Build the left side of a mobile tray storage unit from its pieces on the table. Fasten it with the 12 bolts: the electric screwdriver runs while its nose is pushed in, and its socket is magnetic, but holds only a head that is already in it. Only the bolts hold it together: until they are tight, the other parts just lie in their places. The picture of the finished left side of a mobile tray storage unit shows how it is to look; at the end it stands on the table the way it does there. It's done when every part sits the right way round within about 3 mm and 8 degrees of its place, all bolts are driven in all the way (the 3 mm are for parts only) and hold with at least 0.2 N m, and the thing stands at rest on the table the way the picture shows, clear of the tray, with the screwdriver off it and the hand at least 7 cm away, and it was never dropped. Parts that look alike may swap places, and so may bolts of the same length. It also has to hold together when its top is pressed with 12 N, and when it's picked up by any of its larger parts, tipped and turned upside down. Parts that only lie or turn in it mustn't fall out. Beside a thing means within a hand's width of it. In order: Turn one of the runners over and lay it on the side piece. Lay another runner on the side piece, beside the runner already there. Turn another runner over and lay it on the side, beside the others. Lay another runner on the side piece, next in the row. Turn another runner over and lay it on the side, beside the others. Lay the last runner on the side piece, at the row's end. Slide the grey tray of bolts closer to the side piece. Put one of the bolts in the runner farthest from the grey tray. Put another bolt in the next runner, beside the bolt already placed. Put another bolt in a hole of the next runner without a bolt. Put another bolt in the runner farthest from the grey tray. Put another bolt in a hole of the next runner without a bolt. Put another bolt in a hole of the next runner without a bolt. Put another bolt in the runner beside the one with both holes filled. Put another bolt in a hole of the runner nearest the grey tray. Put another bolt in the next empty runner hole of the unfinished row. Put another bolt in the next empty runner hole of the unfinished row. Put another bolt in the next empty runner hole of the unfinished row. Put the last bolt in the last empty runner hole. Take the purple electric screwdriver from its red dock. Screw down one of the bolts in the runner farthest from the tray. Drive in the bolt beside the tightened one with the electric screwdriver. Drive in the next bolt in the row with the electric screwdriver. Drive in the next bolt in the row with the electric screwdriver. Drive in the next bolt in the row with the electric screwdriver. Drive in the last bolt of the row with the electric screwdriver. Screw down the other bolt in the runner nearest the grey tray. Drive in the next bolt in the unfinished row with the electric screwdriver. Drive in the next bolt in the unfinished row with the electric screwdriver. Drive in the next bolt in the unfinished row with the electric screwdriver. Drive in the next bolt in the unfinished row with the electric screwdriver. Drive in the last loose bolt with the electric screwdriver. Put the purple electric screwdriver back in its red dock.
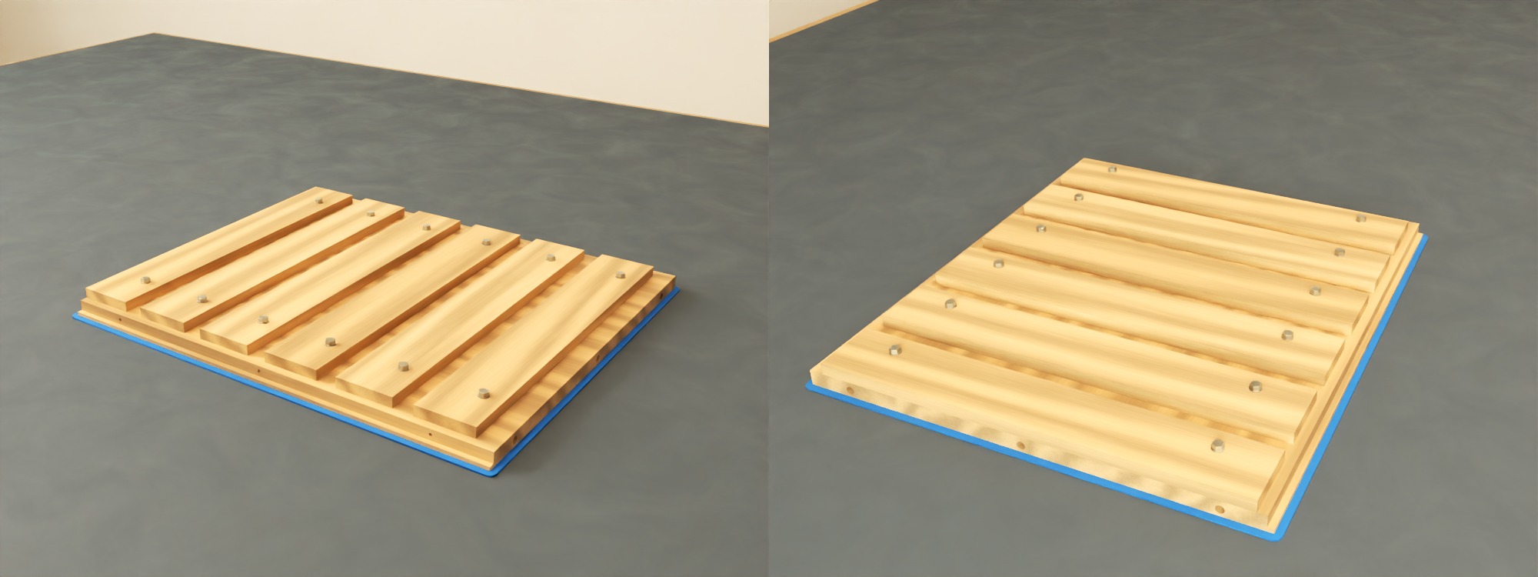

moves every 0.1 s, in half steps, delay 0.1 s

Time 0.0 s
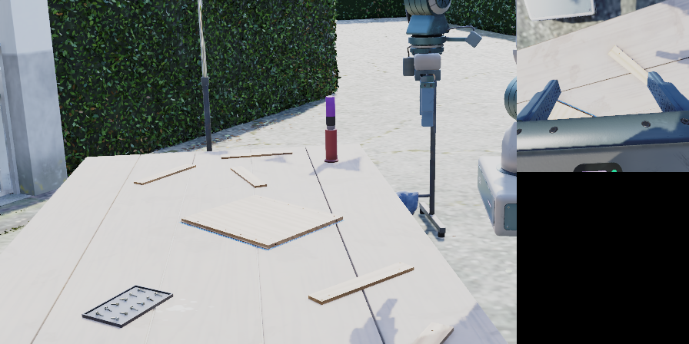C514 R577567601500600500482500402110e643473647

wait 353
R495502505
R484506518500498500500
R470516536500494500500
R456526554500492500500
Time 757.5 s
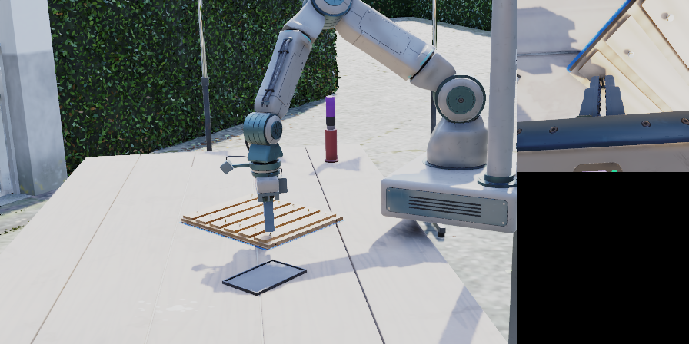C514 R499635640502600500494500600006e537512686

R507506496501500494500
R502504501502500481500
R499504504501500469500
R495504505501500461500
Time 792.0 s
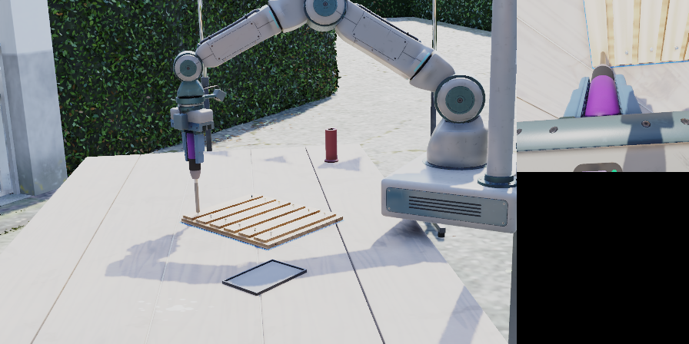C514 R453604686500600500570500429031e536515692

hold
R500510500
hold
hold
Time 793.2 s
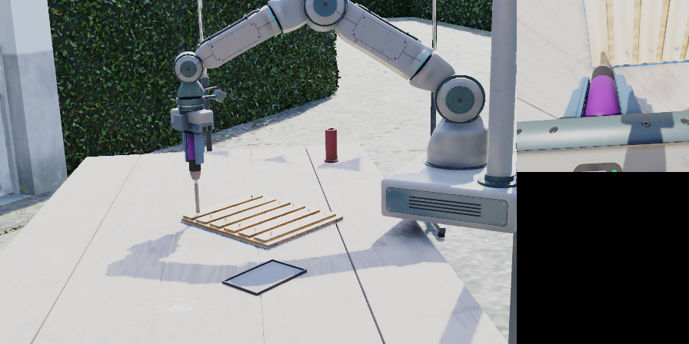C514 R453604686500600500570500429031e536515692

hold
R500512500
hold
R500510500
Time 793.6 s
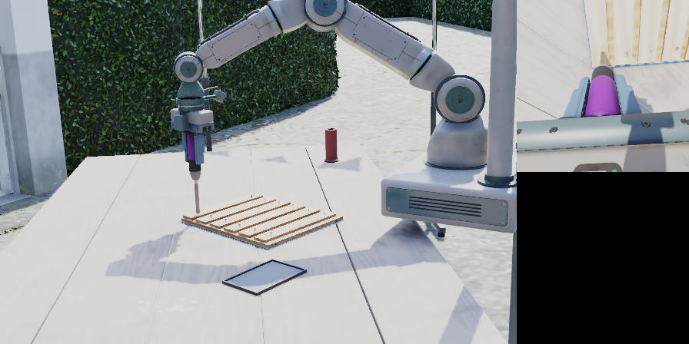C514 R453604686500600500570500429031e536515692

hold
hold
hold
R500510500
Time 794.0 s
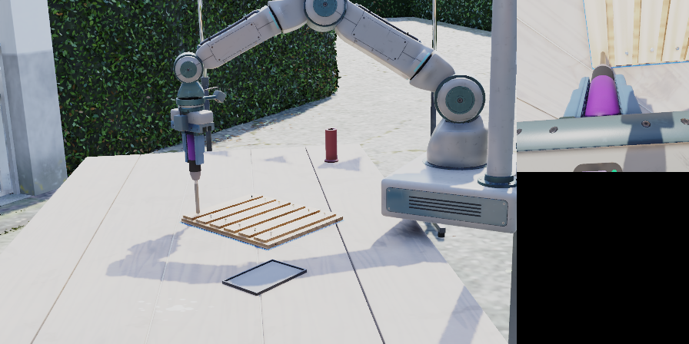C514 R453605686500600500570500429031e536515692

hold
hold
R500510500
hold
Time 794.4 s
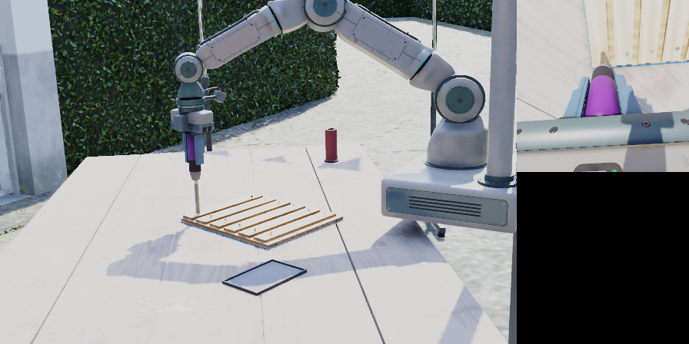C514 R453605686500600500570500429031e536515692

R500512500
hold
R500510500
hold
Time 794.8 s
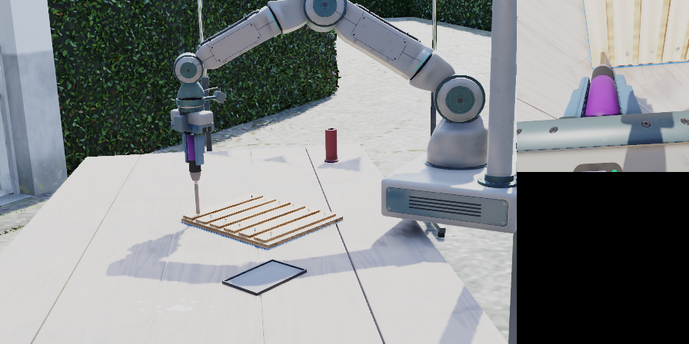C514 R453605686500600500570500429031e536515692

hold
R500510500
hold
hold
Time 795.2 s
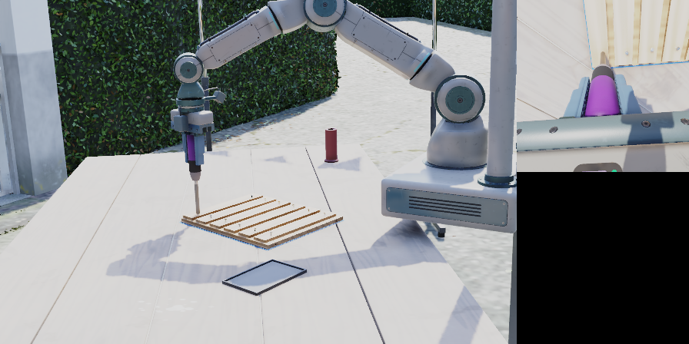C514 R453605686500600500570500429031e536515692

hold
R500512500
hold
R500510500
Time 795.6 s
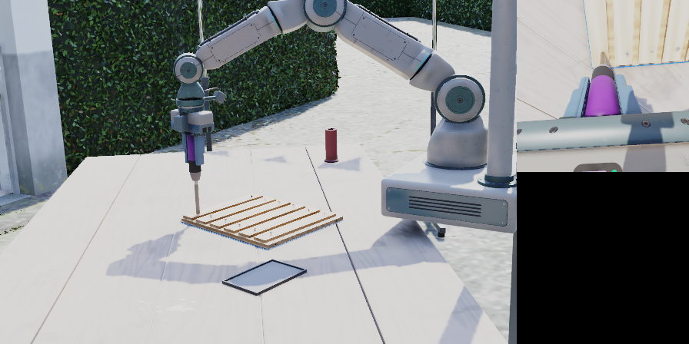C514 R453605686500600500570500429031e536515692

hold
hold
R500510500
hold
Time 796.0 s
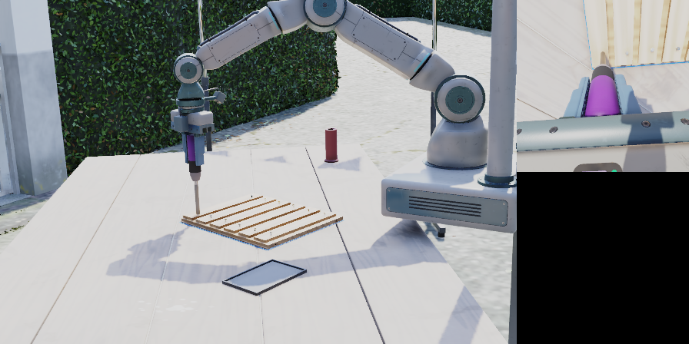C514 R453605686500600500570500429031e536515692

R500512500500502500500
hold
R500510500
hold
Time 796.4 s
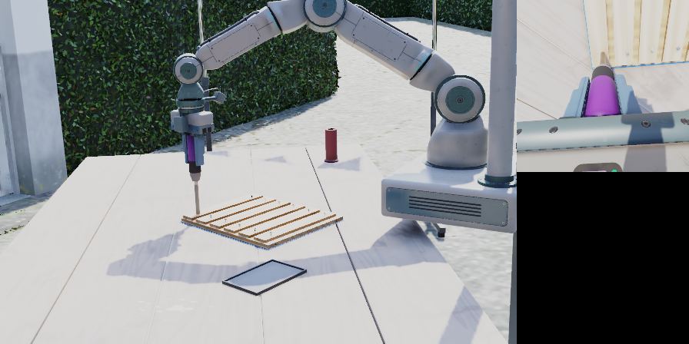C514 R453605686500600500570500429031e535515692

hold
hold
R500512500
hold
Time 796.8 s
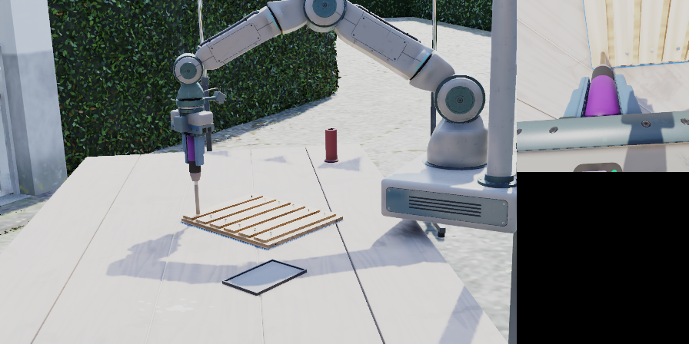C514 R453605686500600500570500429031e535515692

hold
hold
hold
hold
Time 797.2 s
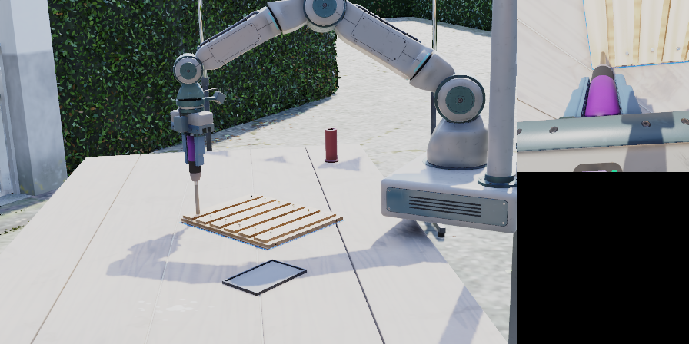C514 R453605686500600500570500429031e535515692

hold
hold
hold
hold
hold
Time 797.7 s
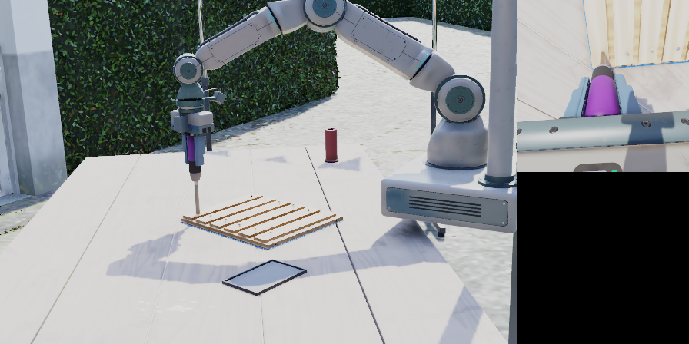C514 R453605686500600500570500429031e535515692

hold
hold
hold
hold
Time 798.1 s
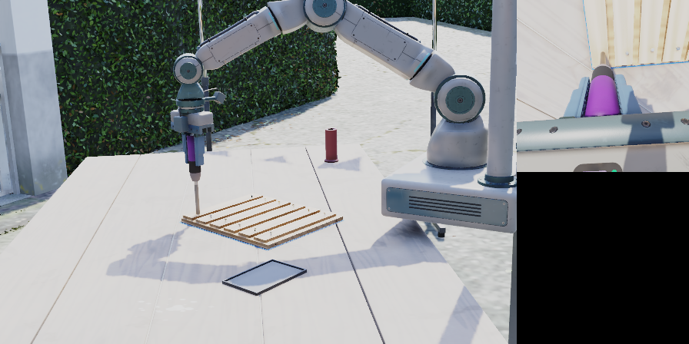C514 R453605686500600500570500429031e535515692

hold
hold
hold
hold
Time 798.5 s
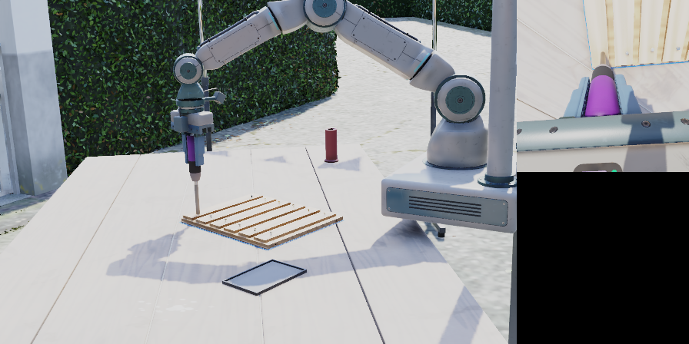C514 R453605686500600500570500429031e535515692

hold
hold
hold
hold
hold
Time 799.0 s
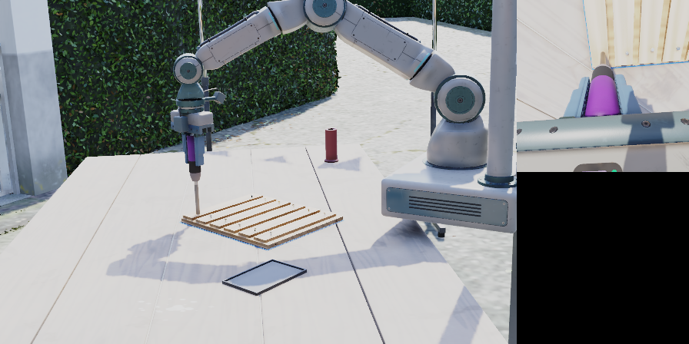C514 R453605686500600500570500429031e535515692

hold
hold
hold
hold
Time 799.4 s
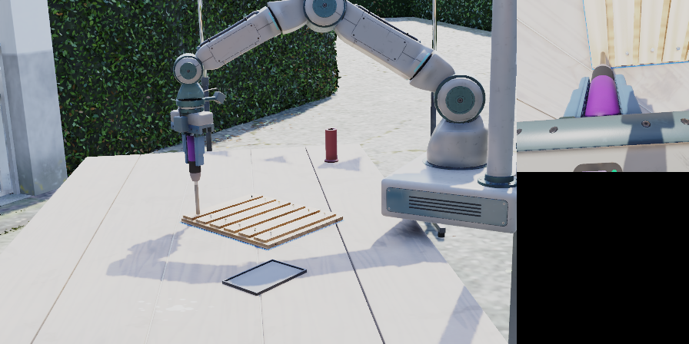C514 R453605686500600500570500429031e535515692

hold
hold
hold
hold
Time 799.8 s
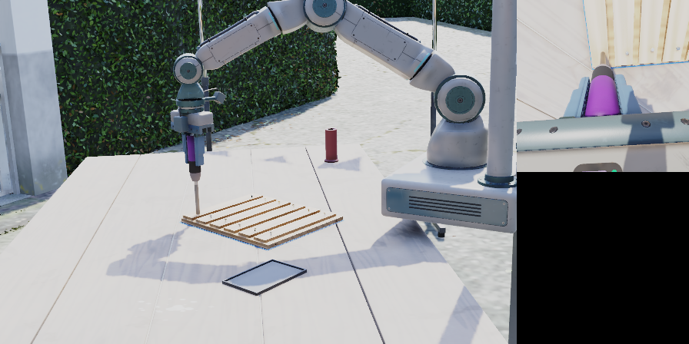C514 R453605686500600500570500429031e535515692

hold
hold
hold
hold
hold
